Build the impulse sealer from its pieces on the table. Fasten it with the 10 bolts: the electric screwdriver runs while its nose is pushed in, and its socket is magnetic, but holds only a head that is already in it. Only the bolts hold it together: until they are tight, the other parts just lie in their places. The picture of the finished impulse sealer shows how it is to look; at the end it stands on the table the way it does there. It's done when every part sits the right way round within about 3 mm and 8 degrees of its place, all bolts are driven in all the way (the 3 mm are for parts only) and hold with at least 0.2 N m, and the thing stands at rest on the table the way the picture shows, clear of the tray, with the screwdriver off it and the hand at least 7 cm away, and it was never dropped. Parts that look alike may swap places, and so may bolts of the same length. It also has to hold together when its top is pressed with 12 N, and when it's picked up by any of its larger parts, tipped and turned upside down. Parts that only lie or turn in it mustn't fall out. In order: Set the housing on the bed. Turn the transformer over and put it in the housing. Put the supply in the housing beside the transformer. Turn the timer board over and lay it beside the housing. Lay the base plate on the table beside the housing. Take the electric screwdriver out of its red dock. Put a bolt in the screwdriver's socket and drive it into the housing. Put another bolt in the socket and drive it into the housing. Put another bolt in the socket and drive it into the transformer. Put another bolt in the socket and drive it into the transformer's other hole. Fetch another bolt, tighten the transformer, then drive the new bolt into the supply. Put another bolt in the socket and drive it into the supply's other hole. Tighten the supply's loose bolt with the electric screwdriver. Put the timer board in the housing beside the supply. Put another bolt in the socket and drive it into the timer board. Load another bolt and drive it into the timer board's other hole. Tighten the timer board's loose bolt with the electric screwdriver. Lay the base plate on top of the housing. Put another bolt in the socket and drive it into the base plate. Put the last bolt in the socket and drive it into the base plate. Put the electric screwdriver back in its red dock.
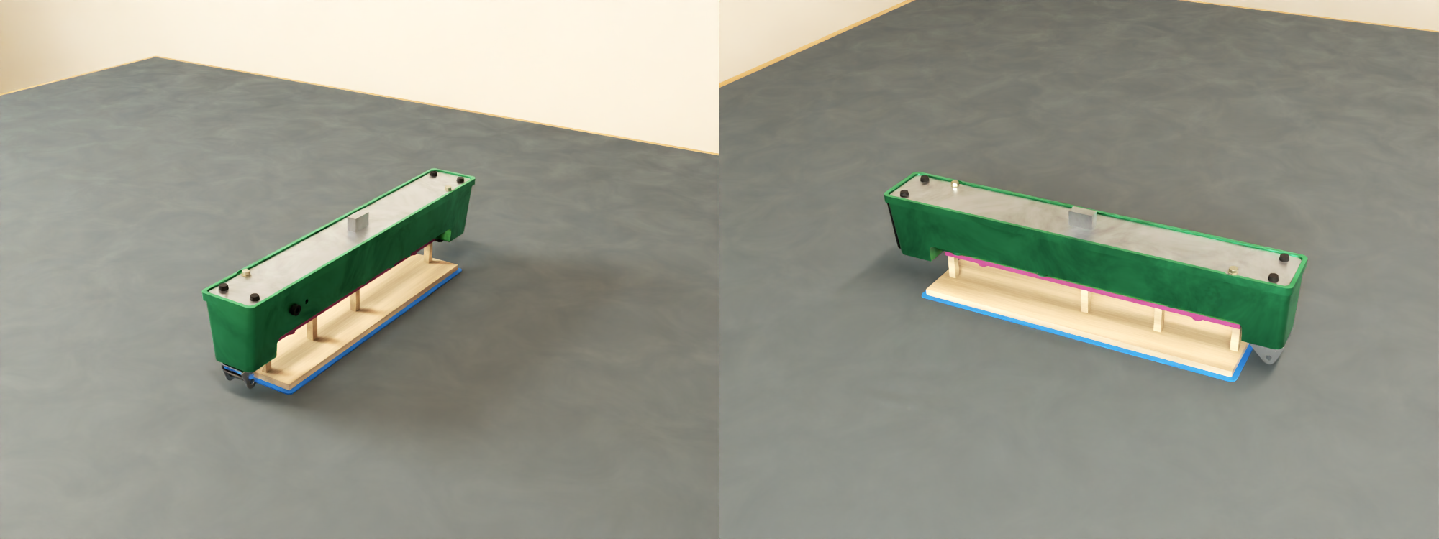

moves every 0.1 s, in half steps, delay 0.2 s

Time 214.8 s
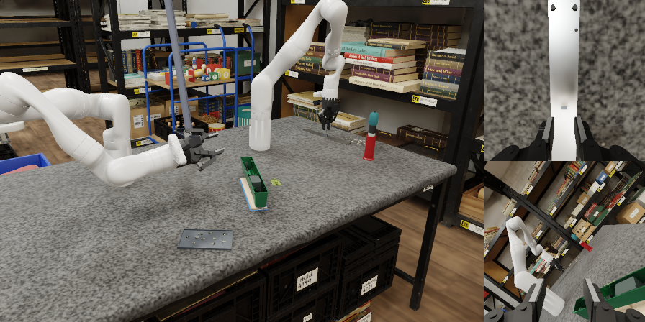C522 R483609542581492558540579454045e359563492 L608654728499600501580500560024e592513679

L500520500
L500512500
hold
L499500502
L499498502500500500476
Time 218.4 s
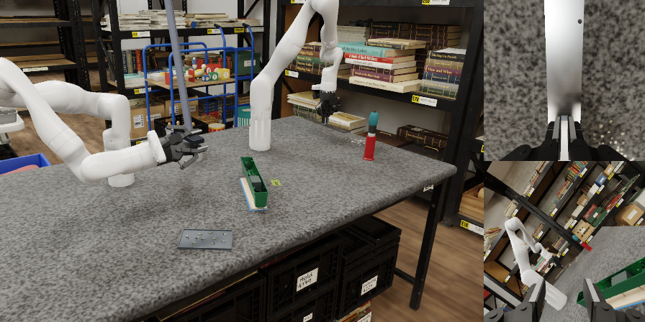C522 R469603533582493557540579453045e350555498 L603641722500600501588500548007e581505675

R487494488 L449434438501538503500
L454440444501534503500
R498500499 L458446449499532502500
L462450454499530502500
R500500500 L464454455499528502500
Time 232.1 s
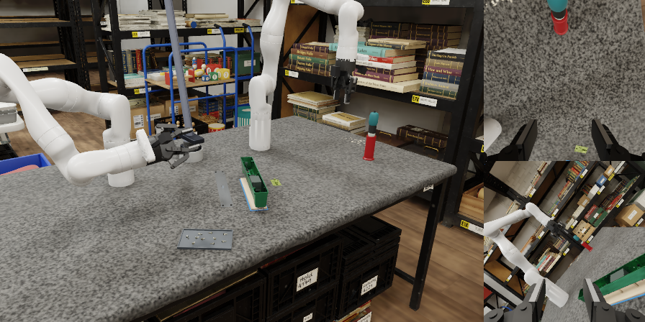C522 R464601529581493558540579454045e346552501 L601595633499600500539500408063e539489674

L591514546501466498500
L590518543500464500500
L588518544500466500500
L577516538500470500500
L561510529499478497500
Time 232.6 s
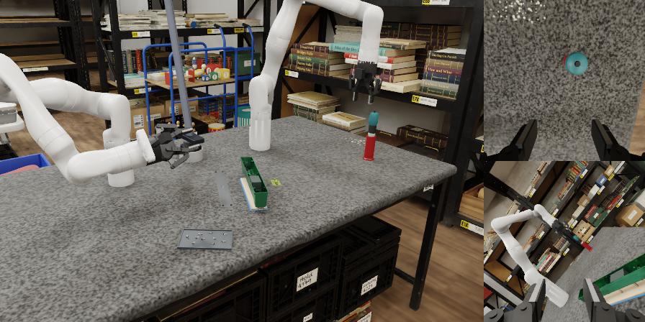C522 R464601529581493558540579454045e346552501 L625599645499600500567501426063e555494668

L540508518499484497500
L521504511
L507502503500498500500
hold
L500500500
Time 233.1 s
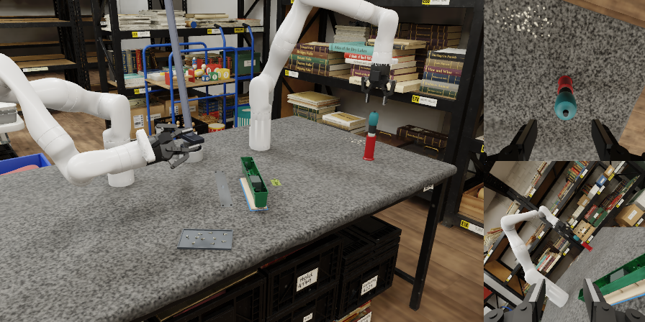C522 R464601529581493558540579454045e346552501 L639602652499600500580500440063e566498666

hold
hold
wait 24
L500508500
L501520498
L500538496
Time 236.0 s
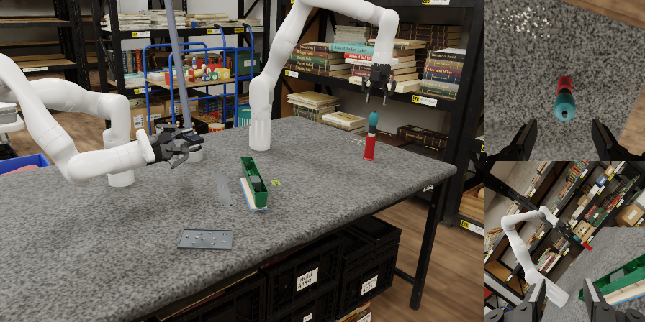C522 R464601529581492558540579454045e346552501 L639602652500600500580500440063e566498666

L496550494
L498550495
L499544497
L501540498
L500538500
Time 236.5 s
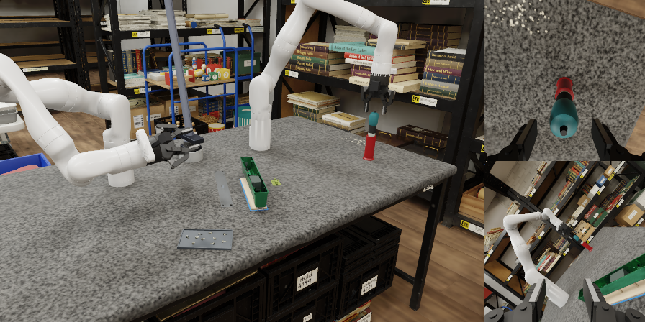C522 R464601529581492558540579454045e346552501 L639613651499600500580500440063e569500664

L500532500
L499528502
L499522502
L500512500
L500506500
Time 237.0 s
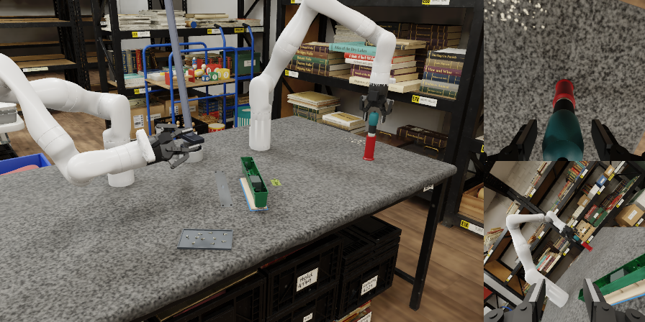C522 R464601529581492558540579454045e346552501 L639622651499600500580500440063e572502663

hold
hold
L500498500501498498460
L500498500501500498460
L500500500500500500460
L500500500500500500460
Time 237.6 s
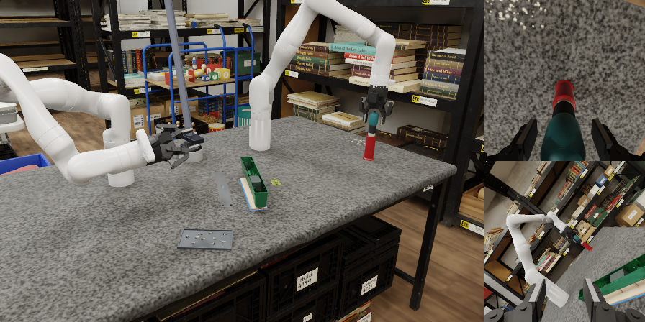C522 R464601529581492558540579454045e346552501 L639623651500600500580500440063e573503662

L500500500500500500490
L500500500500500500490
L500500500500500500490
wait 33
R500500500498500499503
R502504496496496498500 L500496500
R503508493489492500494 L500490500
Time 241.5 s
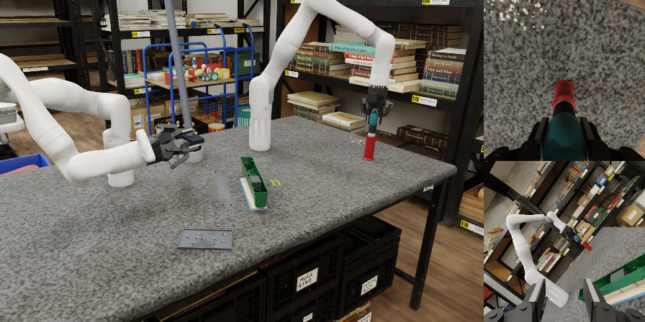C522 R464601529581492558540579454045e346552501 L639623651500600500580500440037e572502662

R507518483478484500500 L500476500
R509526473467476502489 L502462501
R510536465458468502500 L502448501
R512542460449462503496 L500442500
R514548456443458503500 L503436499
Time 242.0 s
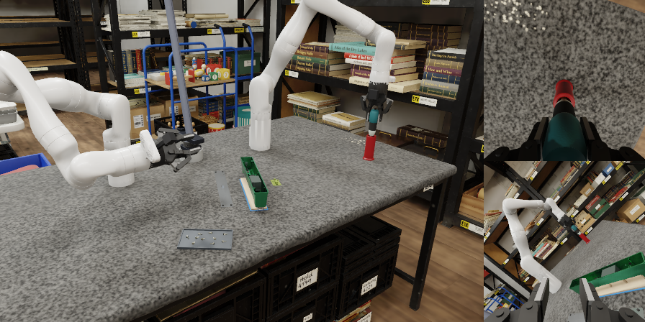C522 R465605526574502567546571447037e354551498 L639618652500600500580500440037e571501663

R514548454443458503495 L503438499
R513550453443458503500 L500438500
R513550453442458504496 L499436502
R513548451442456504500 L499444502
R513546451442456504495 L499454502
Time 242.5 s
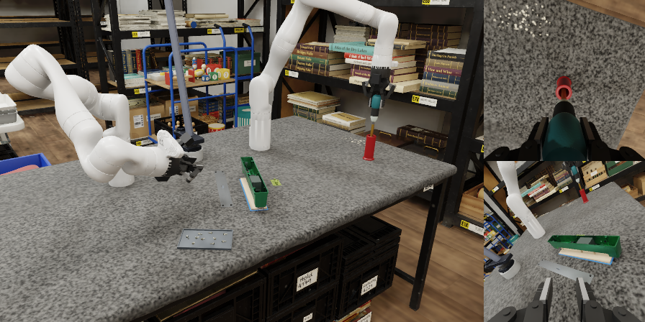C522 R468617514547540579566543438028e377547494 L639603651500600500580500440037e565498665

R514548450440458504500 L500468500
R514548450441458502496 L500478500
R514548450441458502500
R515546448440458504495 L500496500
R516544446440458504500
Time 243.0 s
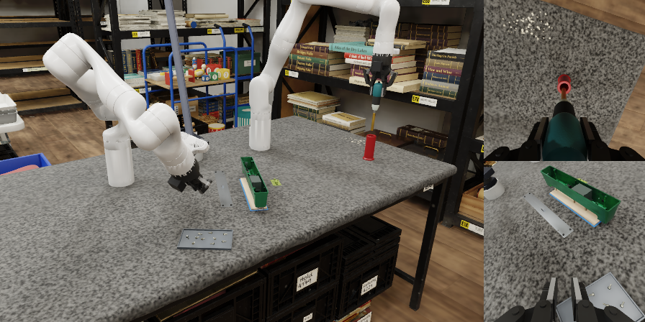C522 R472630501518578560587516453017e399540497 L639592652500600500580500440037e563497666

R513546447440458504497
R511540451445462502500
R510532459454468501500
R507524468467478502500
R508514481478486502500
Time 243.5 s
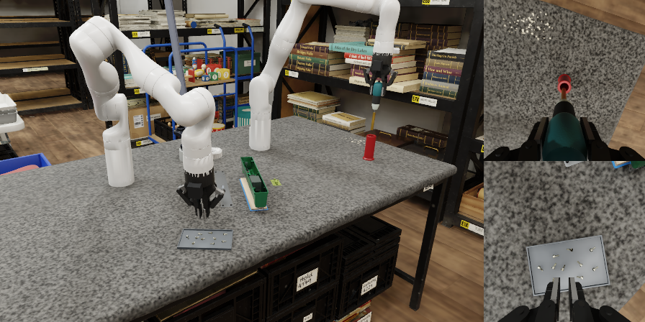C522 R476642488502598518599501484010e411530506 L639592652500600500580500440037e563497666

R504506491487492501500
hold
hold
hold
hold
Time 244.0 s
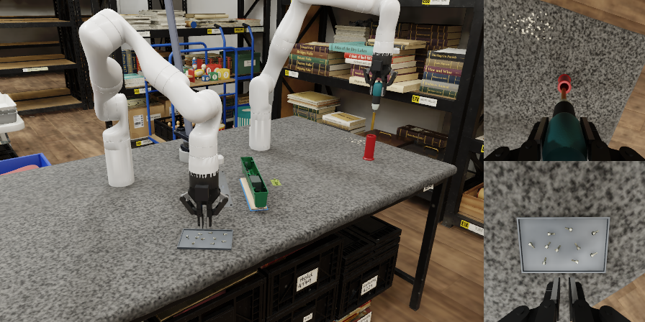C522 R477645483499600500600501496010e415526510 L639592652500600500580500440037e563497666

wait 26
R500500500500502500500
R500502500500510500500
R500502500500522500500
R501502503497536501500
R503500503497550503500
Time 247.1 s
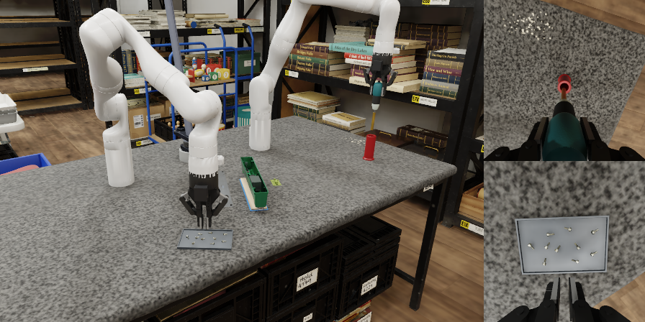C522 R477645483499600500600501491010e415526510 L639592652500600500580500440037e563497666

R505502504498562504500e547480539
R502502501497570503500e564474554
R504502502497574503500e569478558
R503502503497574503500e570486556
R503502503497572503500e571492555
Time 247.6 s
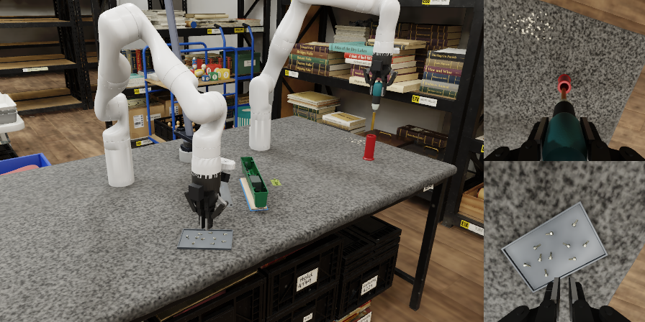C522 R477646484496600499581502441010e425522518 L639592652500600500580500440037e563497666

R505502504496572505500e571500555
R504502502496572505500e570508552
R505504504498572504500e570514550
R501504503498572504500e568520549
R503506503496568505500e561522542
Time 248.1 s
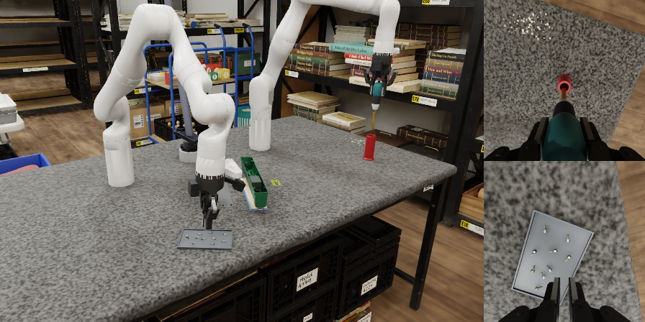C522 R478647485492600500525502403010e443520533 L639592652500600500580500440037e563497666

R503514503496560505500
R501524503498546504500
R498532499499524502500
R499534502
R500520500
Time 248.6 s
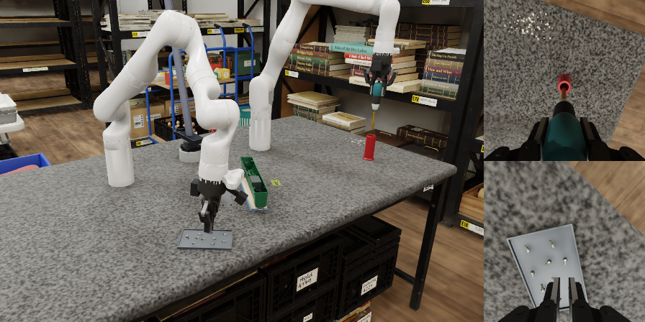C522 R479651485490599503472500404010e456526540 L639592652500600500580500440037e563497666

hold
hold
hold
hold
hold
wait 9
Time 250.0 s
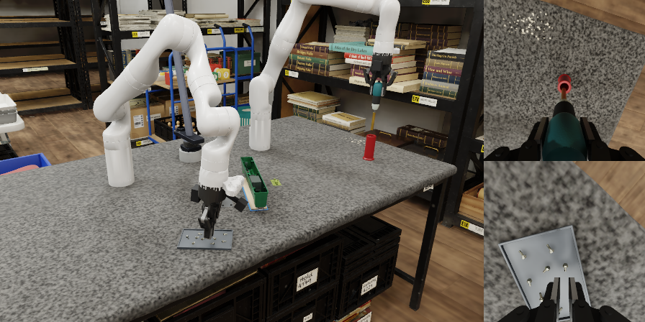C522 R479654485490599503472500404010e457528539 L639592652500600500580500440037e563497666

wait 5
R500502500500502500500
R498506499500504500500
R498514499500506500500
R498518499500508500500
R500520500502508501500
R500518500
R500516500500500500500
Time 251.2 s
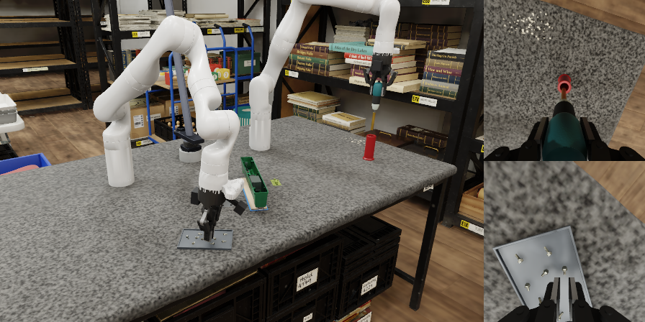C522 R479657485490599503468500405010e458530538 L639592652500600500580500440037e563497666

R500508500
R500504500
hold
R500504500500500500495
R500504500500500500495
R500504500500500500495
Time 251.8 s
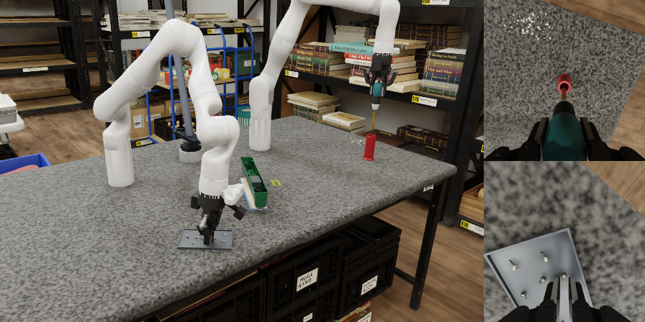C522 R479659485490599504466500406010e459531537 L639592652500600500580500440037e563497666

hold
hold
hold
hold
hold
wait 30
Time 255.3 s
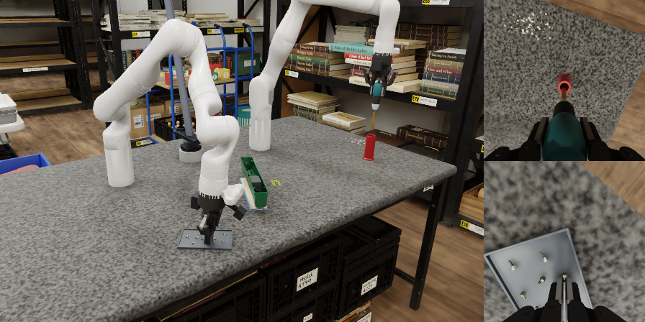C522 R479659485490599504466500406002e459531537 L639592652500600500580500440037e563497666

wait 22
R499504502
hold
hold
hold
hold
hold
hold
hold
R499502502
R499492502 L491498494500502500500
R500476504 L480498490500506500500
R501460518505492489500 L459498479500514500500
R499458539510484476500 L438498473500520500500
R493474555515480469500e408438476 L432498466500522500500
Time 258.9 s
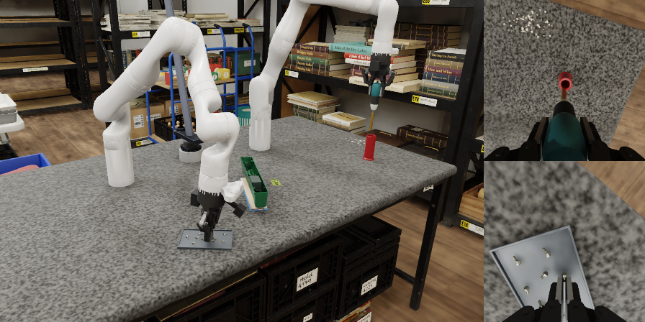C522 R479656486491600504467501406002e458530538 L636592650500600500578500438037e562497667

R497486566517476464500e392448458 L436498467500520500500
R496492568518474462500e382462445 L439498469500518500500
R494490567516474461500e376476439 L438496466500518500500
R496490569518474462500e374492434 L437496468499520502500
R496490569518474460500e374510427 L439498469500520500500
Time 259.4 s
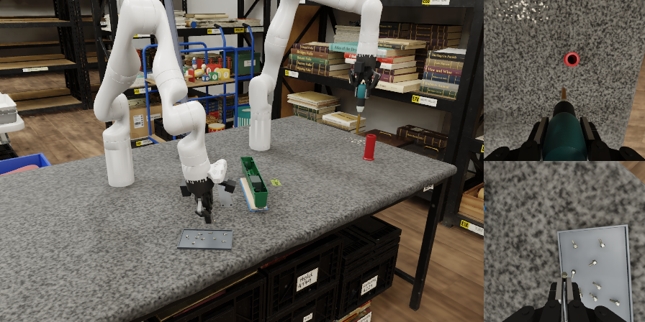C522 R478651501518597518491520402002e435517531 L619592642501600500565500424037e549492669

R496490569518474460500e372528422 L439498469500520500500
R493490571519474458500e367548418 L436498467500520500500
R494488573520472456500e366570415 L433498468500520500500
R493488581523470453500e358602408 L426500464500522500500
R494486590526466448500e358634408 L420500457499526502500
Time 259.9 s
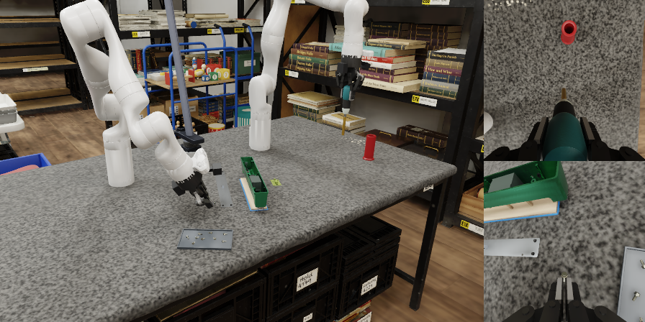C522 R477649520543581539524532408002e403520513 L602592633500600500550500413037e540489673

R492484598525464443500 L413498454499528502500
R493482603526462441500 L407498453500530500500
R498484601526466448500 L402498454500530500500
R505488588521474459500 L404500454500530500500
R514492571512482475500 L405498453499530502500
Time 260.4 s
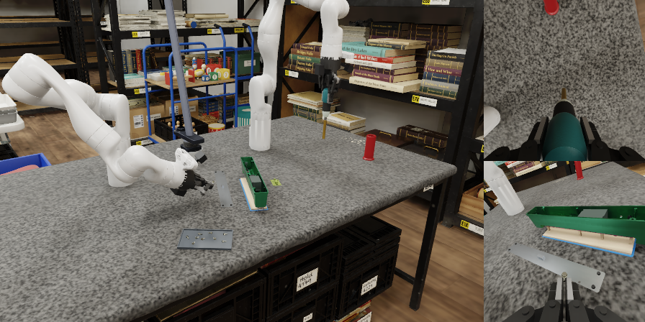C522 R475645545556545570566527430002e373552492 L580592622500600500527500404037e531488678

R519498549 L405498453499530502500
R516498524 L406498451499530502500
R507500509 L406498451500530500500
L406500451500530500500
R500500500501500498500 L405500453499530502500
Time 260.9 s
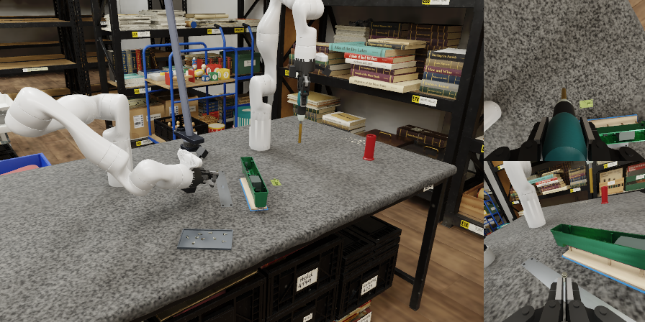C522 R478643558554532578576521439002e373571486 L554592609500600500499500400037e528488680

L405500453499530502500
L405498453499530502500
L405500453500530500500
L406500451500530500500
L406498451499530502500
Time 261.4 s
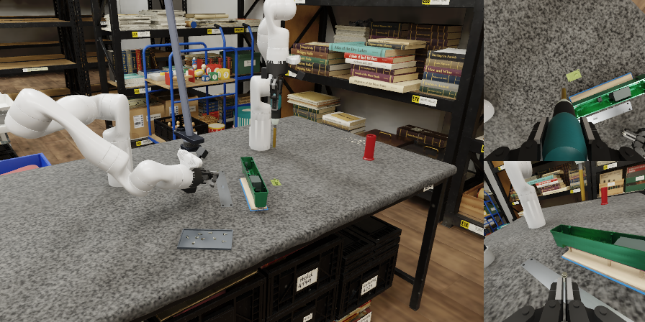C522 R478643558554531578577521439002e373572486 L529593596500600500472500404037e529488672

L407498452499530502500
L406498451499530502500
L405498453500530500500
L405498453500530500500e488524428
L403500452500530500500
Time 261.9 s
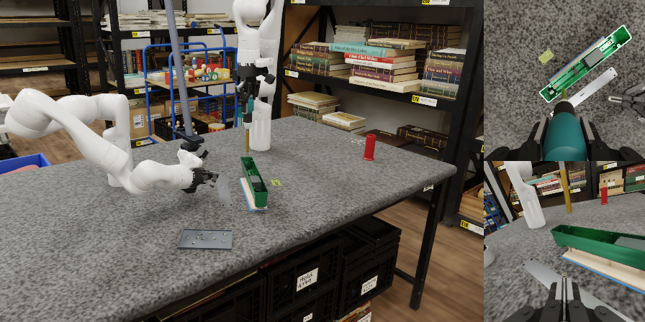C522 R478643558554531578577521439002e373572486 L504592583500600500446500416037e528491657

L404500450497530501500
L405500453499530502500
L419504461499524502500
L442514472500518500500
L470514483498510499500
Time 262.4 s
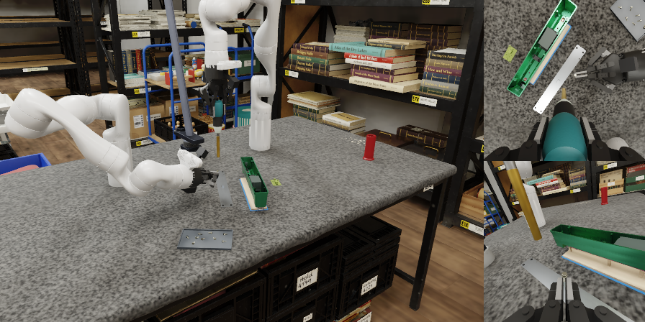C522 R478643558554531578577521439002e373572486 L479593571500600501425500433037e522499637

hold
L499498497
hold
hold
hold
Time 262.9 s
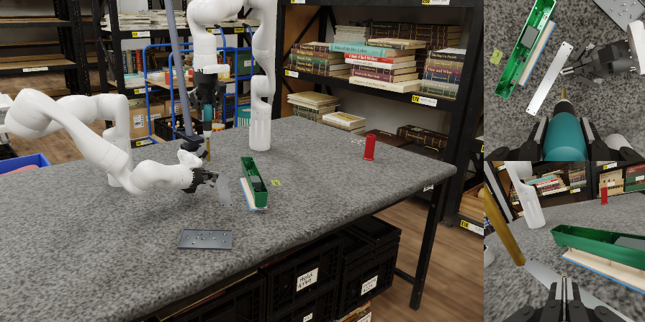C522 R478643558554531578576521439002e373572486 L473595568500600500421500438037e518503631

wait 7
R499500502
R493498506
R485496511
R473494519
R465492529
R467492528
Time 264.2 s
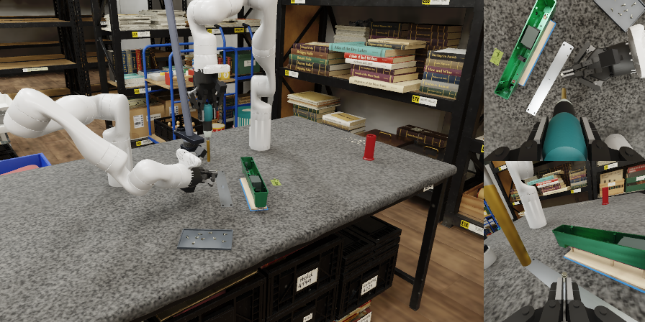C522 R477643560554531578577521439002e371572486 L473595568500600500421500438037e518503631

R475494518
R487498510
hold
hold
hold
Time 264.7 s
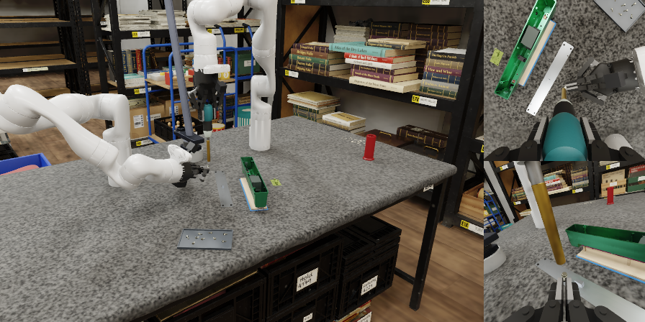C522 R470641565554531578576520439002e365570488 L473595568500600500421500438037e518503631

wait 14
L500502500
L497508501
L495514502
L493516501
R500498500 L496514500
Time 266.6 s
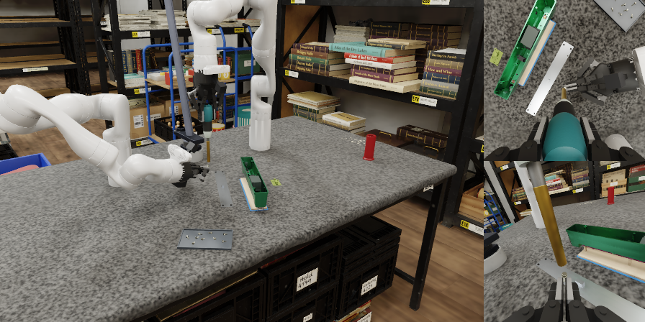C522 R470641565554531578576521439002e365570488 L473596568500600500421500438037e518503631

R500500500 L500510500
R500498500
R499498502
hold
hold
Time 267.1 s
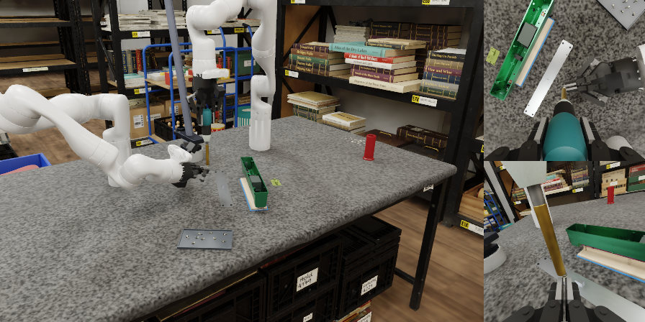C522 R470642565554531578576521439002e365570488 L472599568500600500421500438037e517503630

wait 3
R500496500
hold
hold
L503502499
L503502497
hold
L505502498
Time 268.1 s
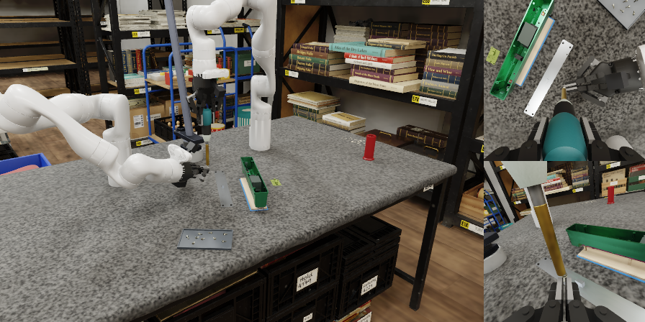C522 R470642565554531578576521439002e365570488 L472599568500600500421500438037e517503630

L504502500
R501498498499500497500 L505502498
R501500498493500491500 L503502499
R501500498486500481500
R501498498483500478500 L499500502
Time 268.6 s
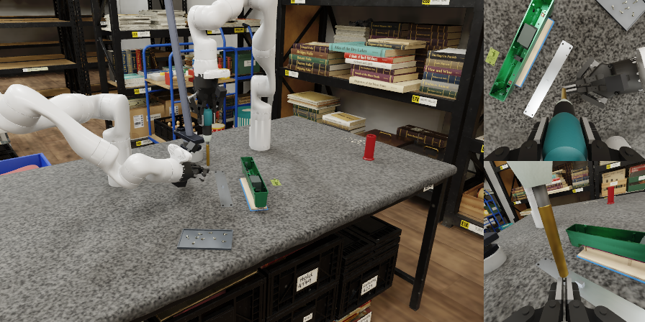C522 R470641565554531578577520439002e365570488 L473599567499600500421499438037e518503630

R499496497484500481500 L497498501501508498500e505504493
R499498497490500487500 L497500503501534498500e524512477
L497500501501560498500e545524464
L499500502502572501500e556532454
L500500500502572501500e558540448
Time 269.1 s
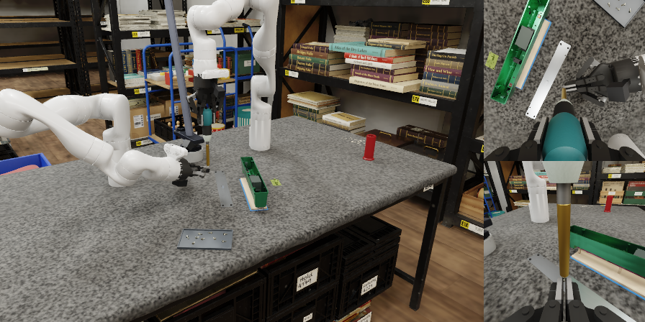C522 R470641565559533574578500438002e359573489 L472599567500600500415500447037e520504628

L500500500502572501500e555548445
L500500500503574499500e550556440
L500500500502576501500e546562439
L500500500502562501500e536554450
L500500500500508500500e503508493
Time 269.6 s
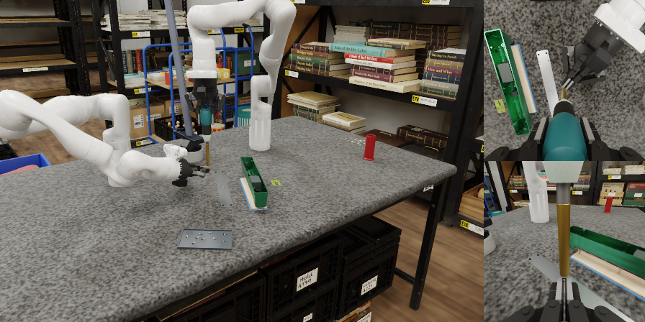C522 R470641565559532574578500438002e359573489 L472599568500600500401500512037e534515615

L499500502501452498500e472460536
L499500502501426498500e451440556
L499498502499420497500e446442558
L500496500498432499500e453456548
L499496502500464500500
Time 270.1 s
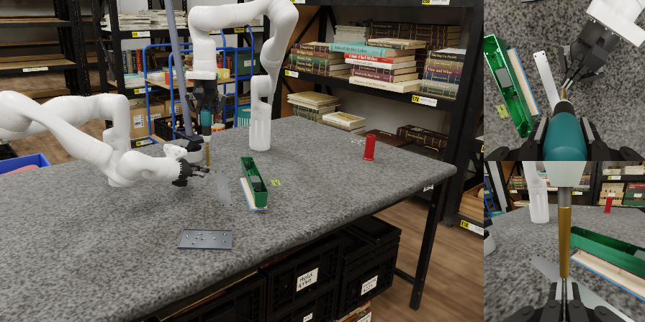C522 R470641565559532574578500438002e359574489 L472599568500600501400500507037e534514616

R500500500 L500498500
hold
hold
hold
hold
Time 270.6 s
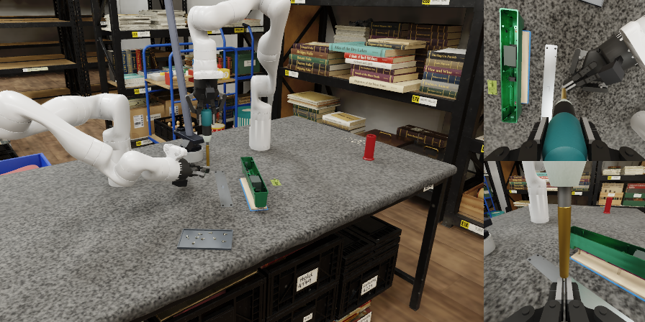C522 R470641565559532574578500437002e359574489 L472599568500600500403500476037e528509622

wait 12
R500500500500500500504
hold
hold
hold
hold
L500498500500498500500
R499500497500500500507
R494496493
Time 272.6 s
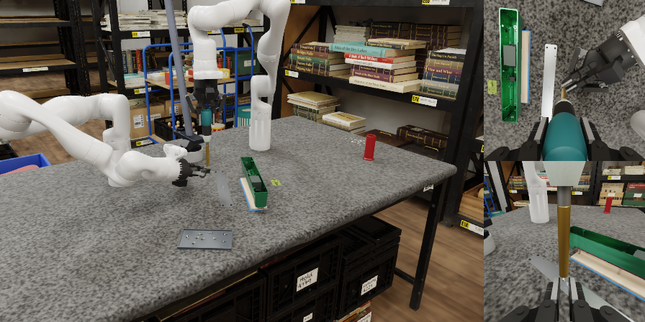C522 R470641565559532574578500438010e359574489 L472599568499600500403500476037e528509622

R488492482 L500496500
R479484466496496500500 L500490500
R476484447487490501500 L509486495
R482494428471478501500 L532486481500504500500
R490506418456466502503 L559492466
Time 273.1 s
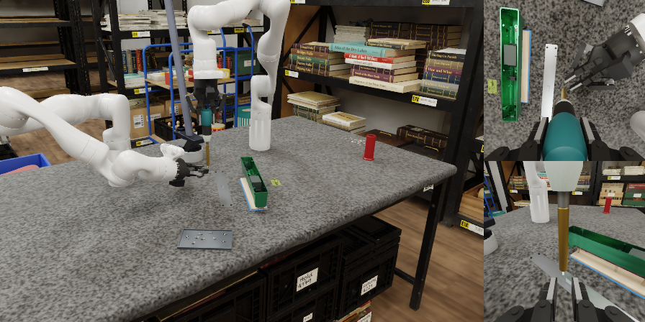C522 R468640561559533574579499438017e356570491 L472598568499600500403500475037e528509622

R498514410447460502500 L578500456500504500500
R501516408443458503493 L586504453500506500500
R502516404440456504500 L589502450500506500500
R501514403439454506492 L592502449500506500500
R501516401439456506500 L588502449498506499500
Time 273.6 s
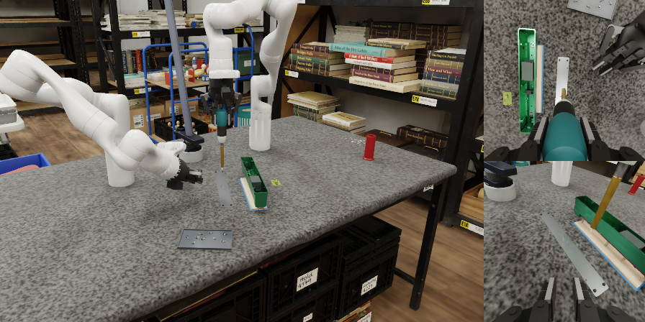C522 R465641539538562569592481466020e370548495 L487597559500600500402500479037e535510621

R499516400440456504500 L583504450498506499500
R499514400440456504500 L574508457500506500500
R499512400439456506500 L558516468e527524481
R501512401438456505503 L531528482
R502516404441460502503 L510540496
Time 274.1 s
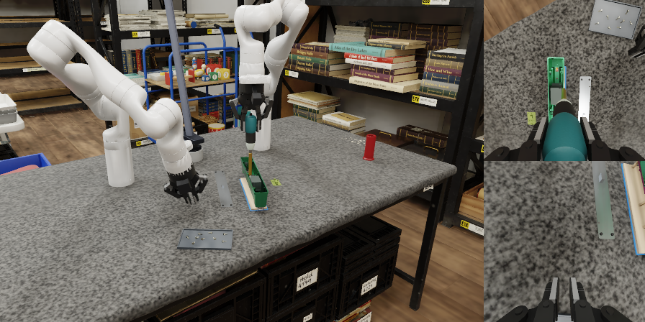C522 R464645514514592537596479516012e388532502 L510599546499600501401499485037e544516617

R502522416449464503503 L499546502
R501528438461472501494 L499542502
R502532468478484500500 L500532500
R500530489 L500518500
R502518501 L500506500
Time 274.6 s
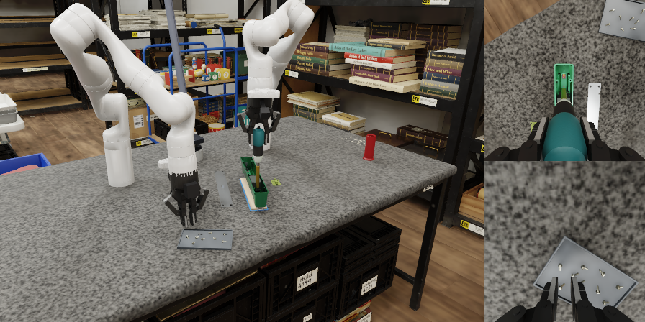C522 R465650491506600495585498553015e399523509 L514609544500600500401500485037e548519614

R500504500497500501500
R500500500
hold
hold
hold
